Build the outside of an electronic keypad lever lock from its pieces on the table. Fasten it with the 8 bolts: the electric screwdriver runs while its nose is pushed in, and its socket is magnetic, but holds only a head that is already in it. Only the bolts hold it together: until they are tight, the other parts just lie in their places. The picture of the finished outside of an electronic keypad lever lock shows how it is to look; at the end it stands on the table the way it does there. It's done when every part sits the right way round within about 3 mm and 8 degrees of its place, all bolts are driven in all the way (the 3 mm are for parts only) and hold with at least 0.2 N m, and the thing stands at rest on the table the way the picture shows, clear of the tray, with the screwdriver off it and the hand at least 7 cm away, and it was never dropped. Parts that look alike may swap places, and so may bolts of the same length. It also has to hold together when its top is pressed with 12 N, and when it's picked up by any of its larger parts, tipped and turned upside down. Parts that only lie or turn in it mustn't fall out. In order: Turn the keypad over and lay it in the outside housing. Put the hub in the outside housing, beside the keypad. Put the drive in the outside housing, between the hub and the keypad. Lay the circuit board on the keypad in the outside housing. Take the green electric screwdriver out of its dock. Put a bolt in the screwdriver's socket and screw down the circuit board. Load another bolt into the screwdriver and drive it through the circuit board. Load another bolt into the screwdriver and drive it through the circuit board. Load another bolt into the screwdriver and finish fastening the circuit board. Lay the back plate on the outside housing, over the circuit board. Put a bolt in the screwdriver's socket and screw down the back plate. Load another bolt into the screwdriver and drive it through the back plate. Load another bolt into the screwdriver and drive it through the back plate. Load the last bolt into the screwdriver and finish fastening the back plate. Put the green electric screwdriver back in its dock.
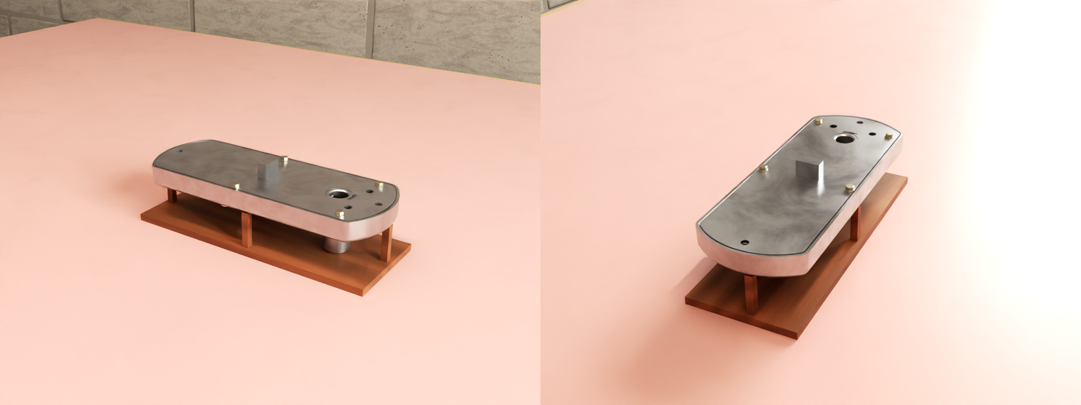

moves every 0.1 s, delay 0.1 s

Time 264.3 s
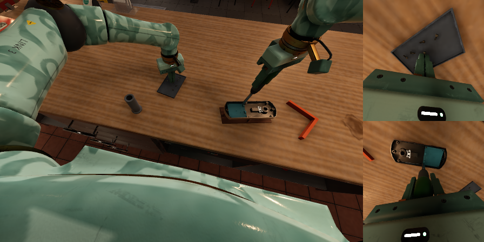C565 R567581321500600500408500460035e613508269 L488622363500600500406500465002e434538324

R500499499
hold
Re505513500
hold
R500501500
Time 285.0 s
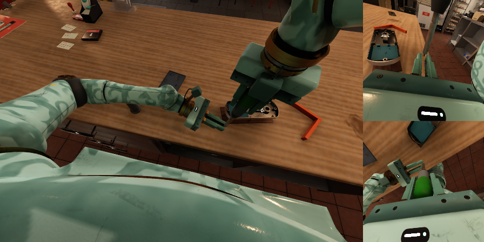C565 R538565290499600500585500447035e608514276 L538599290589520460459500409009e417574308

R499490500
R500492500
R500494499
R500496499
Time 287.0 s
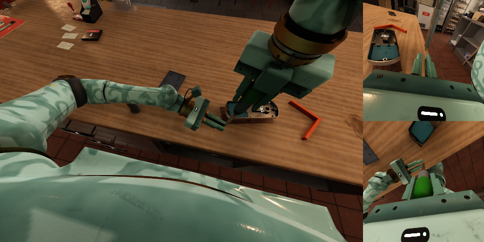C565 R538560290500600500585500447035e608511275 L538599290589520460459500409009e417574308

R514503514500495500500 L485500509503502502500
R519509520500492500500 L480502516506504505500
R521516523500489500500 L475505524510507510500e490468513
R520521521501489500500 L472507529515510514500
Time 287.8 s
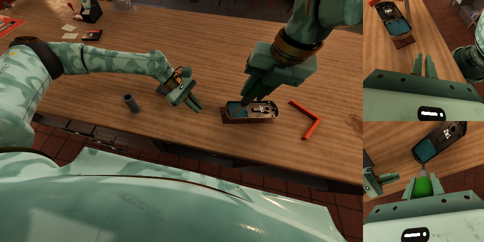C565 R550573304499600500593501464035e615526272 L517603311567561457438513423009e412552316

R501503500 L468508541522514521500
L468508542522514521500
R499499499 L469507543522514521500
L469507544522513521500
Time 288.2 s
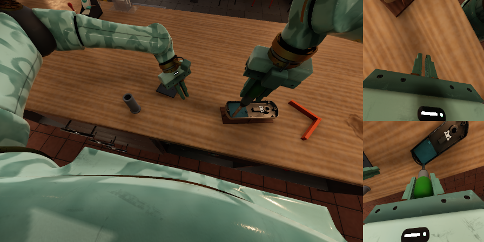C565 R551575305499600500594501465035e615529272 L503607330535589471419513443009e418539320

L471507541520512520500
L474507536518511518500
L480509527514509513500e512491502
L487510517509506508500
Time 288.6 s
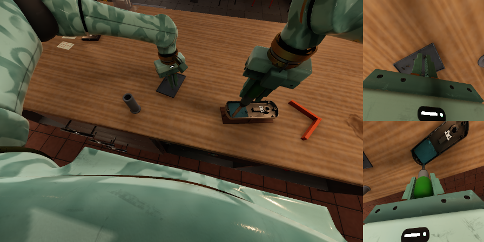C565 R551575305499600500594501465035e615529272 L491611347506600494408503460009e424531322

L494510508505503505500
L498509502
L500505500501500500500
L500502499
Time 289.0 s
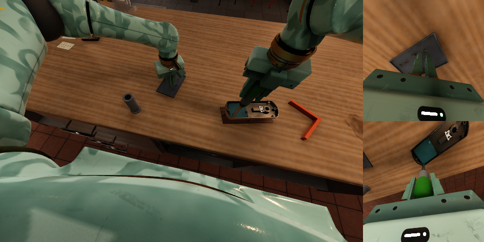C565 R551575305499600500594501465035e615529272 L488615350500600500407500464009e427532323

hold
hold
hold
hold
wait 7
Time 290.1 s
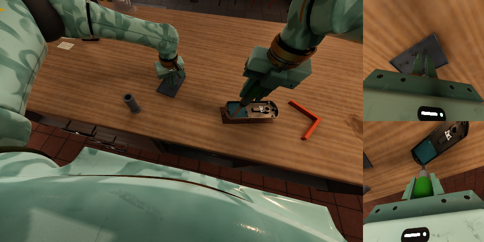C565 R551575305499600500594501465035e615529272 L488616350500600500407501464009e427532323

hold
hold
hold
hold
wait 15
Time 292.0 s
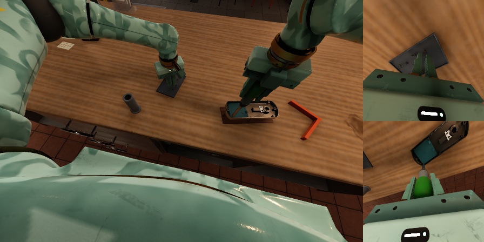C565 R551575305499600500594501465035e615529272 L488616350500600500407501464009e427532323

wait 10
L500500500500501500500
R500500499 L500502500500502500500
R499501500 L500504500500503500500
R499501500 L500505500500503500500
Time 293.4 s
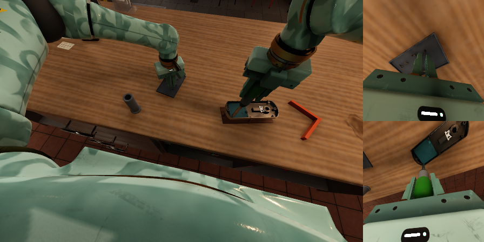C565 R551575305499600500594501465035e615529272 L488616350500600500406500465009e427533323

R500500499 L500505500
R500500499 L500505500
R500500499 L500504499
R500501500 L500502499
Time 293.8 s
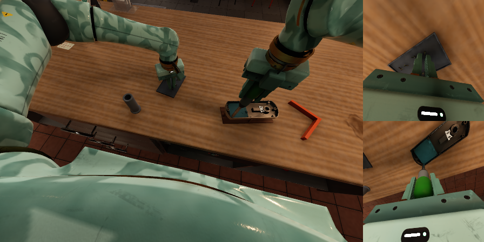C565 R551576305499600500594501465035e615529272 L488619350500600500405500468009e428534323

L500501499500500500491
R500500499
R500500499
R500500500
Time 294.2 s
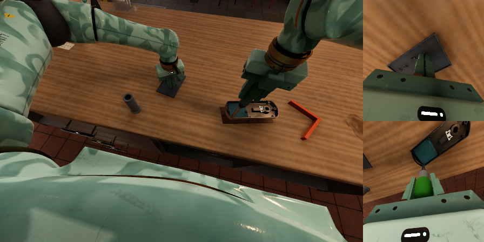C565 R551577305499600500594501465035e615530273 L488619350500600500405500468002e428535323

R500500500
hold
R499499499
hold
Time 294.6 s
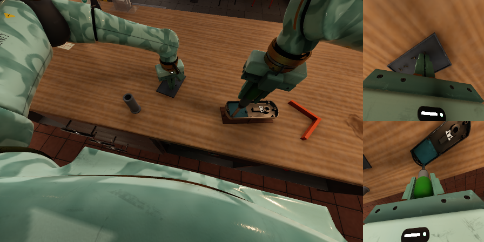C565 R551578305499600500593501465035e615530272 L488619350500600500405500468002e428535323

hold
hold
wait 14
R501500499
hold
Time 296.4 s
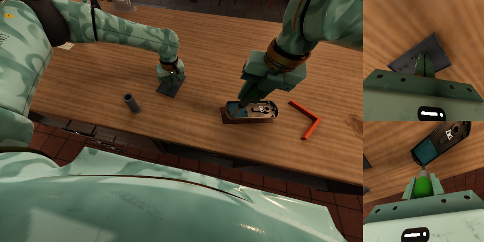C565 R551578305499600500594501465035e615530273 L488619350500600500405500468002e428535323

R501499499
R501499499
R499499500
R497500500
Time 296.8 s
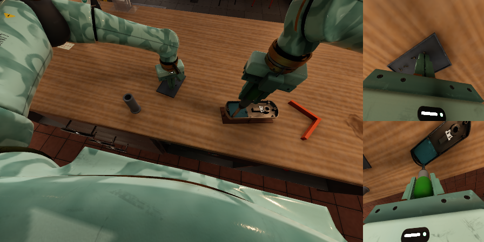C565 R551578305499600500594501465035e616531272 L488619350500600500405500468002e428535323

R497499501
hold
R500500501
R502499501
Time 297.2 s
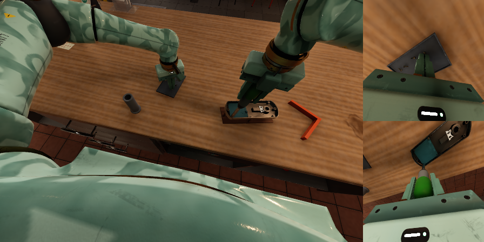C565 R550578305500600499594500465035e615530273 L488619350500600500405500468002e428535323

R501499499
R500499498
R499499497
hold
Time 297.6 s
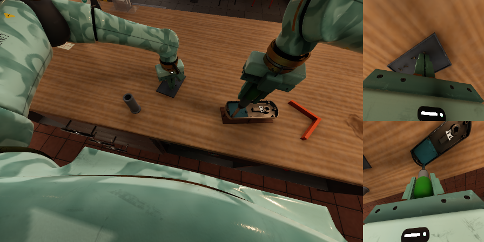C565 R551578305499600500593501465035e615531272 L488619350500600500405500468002e428535323

R499500499
R500500500
hold
hold
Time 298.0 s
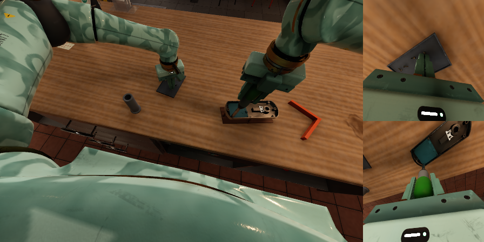C565 R551578305500600500594501465035e615531272 L488619350500600500405500468002e428535323

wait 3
R500500500
R500501500
R500502500
hold
hold
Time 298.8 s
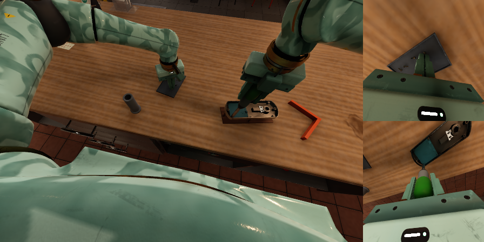C565 R551578305499600500594501465035e615531273 L488619350500600500405500468002e428535323

hold
Re500489499
L500500500
R500502500 L500497500
L500492500
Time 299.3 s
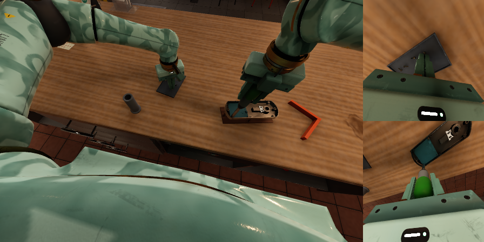C565 R551578305499600500594501465035e615528272 L488619350500600500405500468002e428535323

L501485499
L505480499499499498500
R500502499 L515479498497496493500
L526482497494492487500
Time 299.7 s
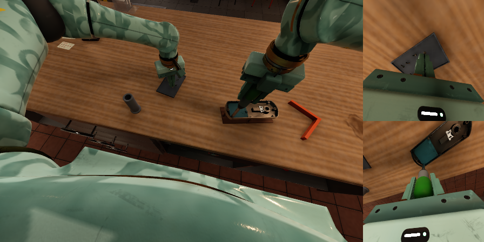C565 R551578305499600500594501465035e615528272 L489614350502600500406501467002e427532323

L538488496491489481500
R500503500 L548491495489486476500
L553492494488484474500
L554493493488484473500
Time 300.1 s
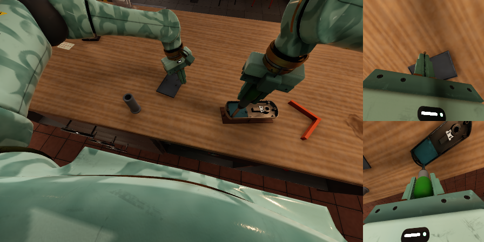C565 R551579305499600500594501465035e615528272 L503608349524597491413517454002e427535323

L554492494488484472500
L554491496489483472500
L554491497489483472500
L553491497488483471500e512539492
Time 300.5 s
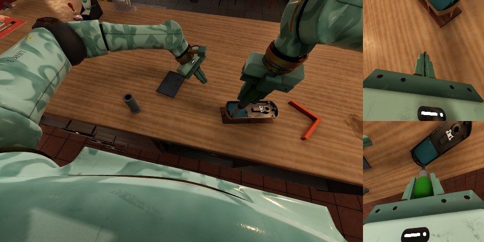C565 R551579305499600500594500465035e615528272 L529604346567573486443538428002e430548322

L552490497488483471500
L549490499489484474500
R500501499 L541491499490486478500
L531492499493489482500
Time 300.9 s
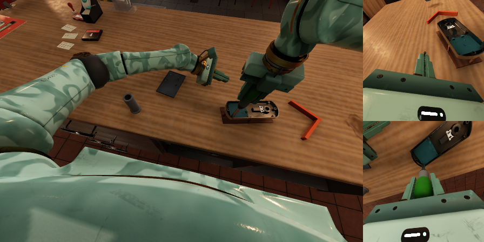C565 R551579305499600500594500465035e615528272 L550600345591542493475540412002e437566317

R500502499 L519493500496493488500
L510495499498496494500
hold
L501499499500499499500
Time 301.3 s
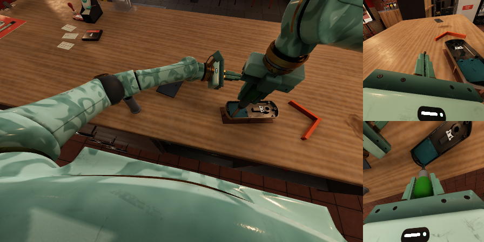C565 R551579305499600500594501465035e615528272 L562597345598520504497534406002e443576311

R500503500 L500499500
hold
hold
hold
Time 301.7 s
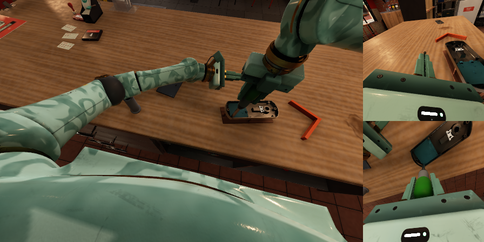C565 R551579305499600500594501465035e615528272 L562596345598519505498534406002e443576311

hold
hold
hold
R500503499
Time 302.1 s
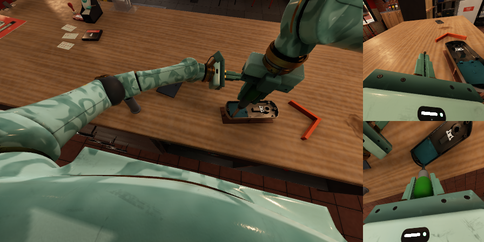C565 R551579305499600500594501465035e615528272 L562596345598519505498534406002e443576311

hold
hold
hold
hold
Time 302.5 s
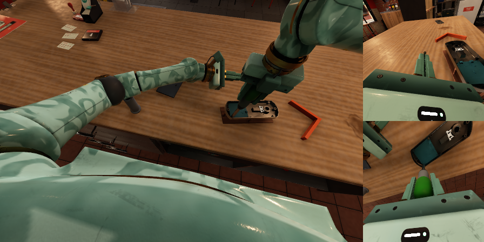C565 R551579305499600500594501465035e615529272 L562596345598519505498534406002e443576311

hold
hold
hold
hold
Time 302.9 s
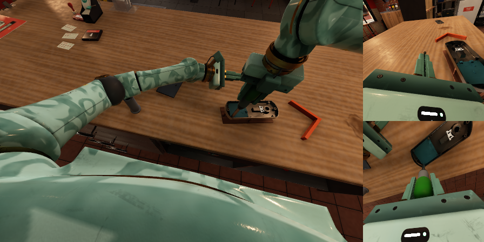C565 R551579305499600500594501465035e615529272 L562596345598519504498534406002e443576311

R500503500
hold
hold
hold
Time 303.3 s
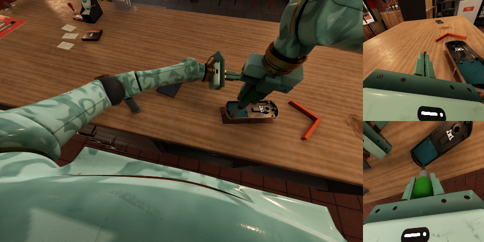C565 R551579305499600500594501465035e615529272 L562596345598519505498534406002e443576311

hold
hold
hold
hold
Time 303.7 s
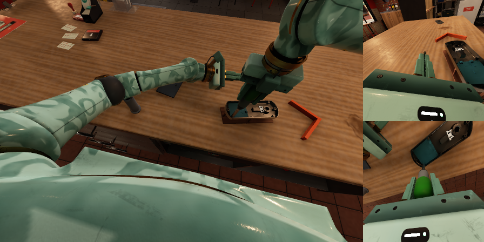C565 R551579305499600500594501465035e615529272 L562596345598519505498534406002e443576311

R500503499
hold
hold
hold
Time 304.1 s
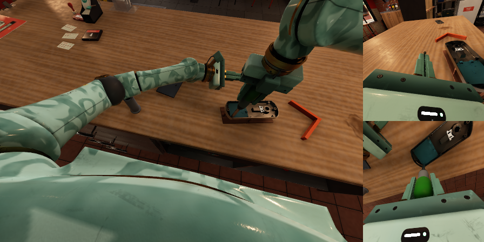C565 R551579305499600500594501465035e615529272 L562596345598519505498534406002e443576311

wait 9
R500501500
R500500500500499500500
R500499500500498500500
R500499499500497500500
R500499499
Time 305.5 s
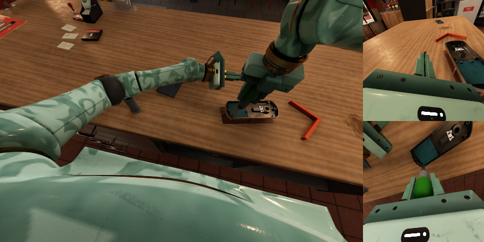C565 R551579305499600500594501467035e615528272 L562596345598519504498534406002e443576311

R500498499
hold
R500497499
R500496499
hold
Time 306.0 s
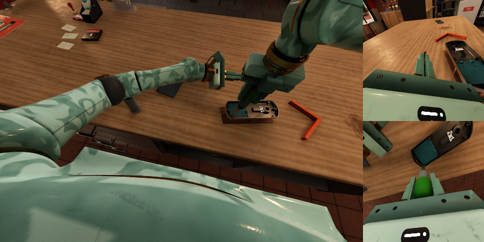C565 R551579305499600500595501468035e615529272 L562596345598519504498534406002e443576311

hold
R499498500
hold
hold
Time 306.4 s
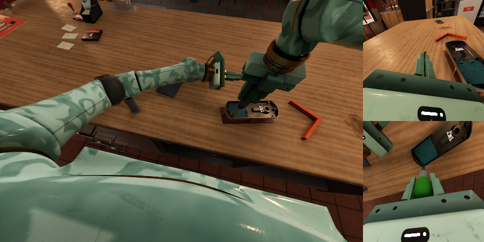C565 R551578305499600500595501468035e615528272 L562596345598519505498534406002e443576311

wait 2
R500496499
R500491500
R500483501
R501477503500499500500
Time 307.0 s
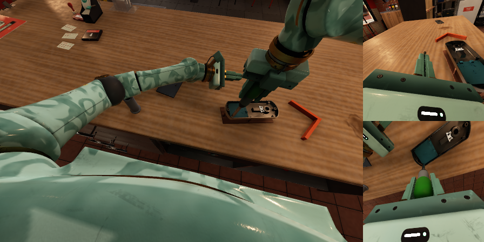C565 R551575305499600500595501468035e615527272 L562596345598519504498534406002e443576311

R503476512500497500500
R506477523500494500500
R509481533500492500500
R510485539501490500500
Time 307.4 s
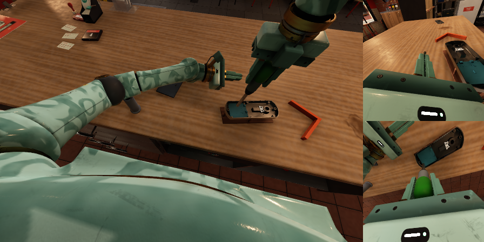C565 R553566313499600499597501474035e613521273 L562596345598519505498534406002e443576311

R511486541501490500500
R511486541501490500500
R511488540501490499500
R510492536501492499500
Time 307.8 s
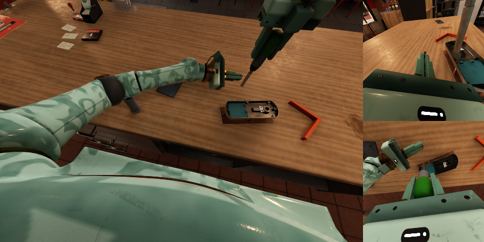C565 R558560331499600499599501490035e607521279 L562596345598519505498534406002e443576311

R508497529501495500500
R506501522501497500500
R504503514
R502504507
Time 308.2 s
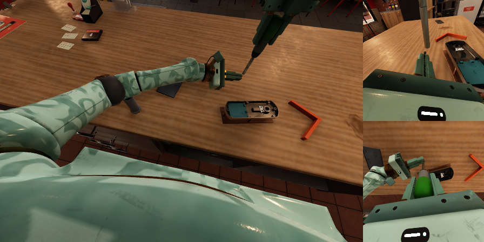C565 R561559343499600499600501497035e600522284 L562596345598519505498534406002e443576311

R500503502
R500501500
hold
hold
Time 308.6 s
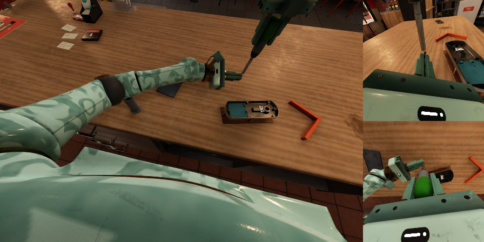C565 R561561344499600499600501497035e599524285 L562596345598519504498534406002e443576311

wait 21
R500500499
R500502499500499500500
R500503499
R500502499
R500502499
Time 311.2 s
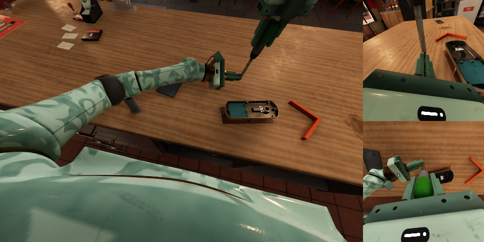C565 R562562344499600499600501498035e599525285 L562596345598519504498534406002e443576311

R500501499
R500501498
hold
R500500497
